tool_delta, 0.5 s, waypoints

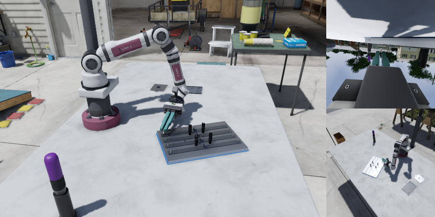R -11 551 881, -35 28 -89, 93 -1 -37, 6. Camera 1355, -1 46 89, 100 3 0

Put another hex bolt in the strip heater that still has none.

R506500501501500498494
